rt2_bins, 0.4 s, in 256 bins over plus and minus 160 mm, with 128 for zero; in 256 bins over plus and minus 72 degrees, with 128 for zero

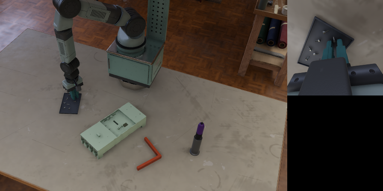R 279 -238 19, 0 0 -100, -88 47 0, 12. Camera 1345 531 1347, -66 -23 -72, -37 93 4

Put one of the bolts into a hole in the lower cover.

0 128 128 126 128 128 128 223
